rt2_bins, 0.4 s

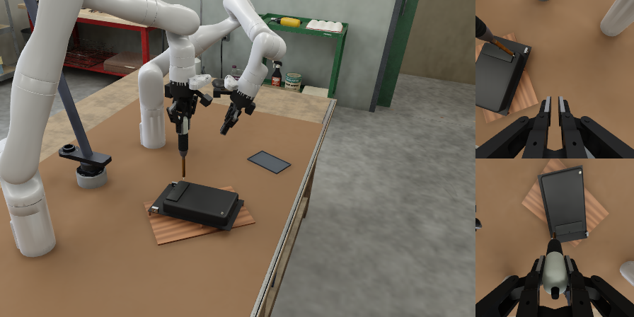R 335 40 276, 0 0 -100, -14 -99 0, 30. L 413 213 206, -37 -16 -91, -35 94 -2, 11. Camera 830 -972 829, -25 82 -51, 94 33 6

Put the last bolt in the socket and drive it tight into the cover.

0 128 128 125 127 127 128 193 121 154 154 150 70 74 222
